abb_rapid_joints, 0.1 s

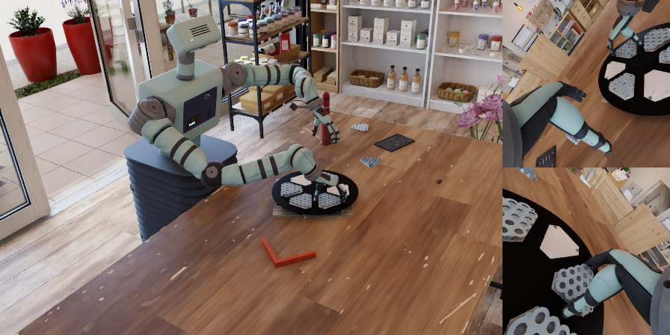R joints 68 11 -35 62 54 -75 34, 646 36 39, 0 2 -100, 85 53 1, 81, tips 12 -8 104, 18 87 105, 3 86 105. L joints 47 75 -30 125 83 -87 73, 503 260 147, 0 0 -100, -99 17 0, 81, tips 13 11 103, 18 -89 104, 3 -89 105. Torso joints 183. Base. Camera 1368 -1302 1007, -54 69 -48, 81 59 -7
T_ROB_R: MoveAbsJ [67.8,10.7,-34.6,61.9,54.5,-75.5,34.4], vmax, fine, tool0;
T_ROB_R: g_MoveTo 80.6;
T_ROB_R: Set_thumb [12.4,-7.7,104.0];
T_ROB_R: Set_index [18.4,86.7,104.8];
T_ROB_R: Set_middle [2.9,85.5,105.2];
T_ROB_L: MoveAbsJ [47.0,75.0,-29.7,124.6,82.5,-86.9,72.8], vmax, fine, tool0;
T_ROB_L: g_MoveTo 80.6;
T_ROB_L: Set_thumb [12.7,11.1,103.0];
T_ROB_L: Set_index [17.7,-89.0,104.2];
T_ROB_L: Set_middle [3.2,-89.4,105.2];
Set_torso [183.1];
Set_base [0.0,0.0,0.0];

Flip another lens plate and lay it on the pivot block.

T_ROB_R: MoveAbsJ [67.8,10.8,-34.5,62.2,54.6,-75.8,34.7], vmax, fine, tool0;
T_ROB_R: Set_thumb [12.5,-10.3,103.3];
T_ROB_R: Set_index [18.3,88.8,104.4];
T_ROB_R: Set_middle [3.0,89.8,105.0];
T_ROB_L: Set_thumb [12.7,10.4,103.1];
T_ROB_L: Set_middle [3.3,-89.2,105.1];
Set_base [0.2,0.2,0.0];
